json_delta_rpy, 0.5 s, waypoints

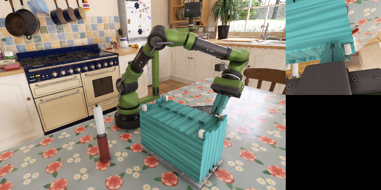R 432 111 197, 7 -63 -77, 99 11 1, 6. Camera 718 -415 500, -75 53 -39, 59 80 -5

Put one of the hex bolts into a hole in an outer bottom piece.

{"arm": {"position": {"x": -1.4, "y": 1.4, "z": -1.7}, "grip": 0.00}}
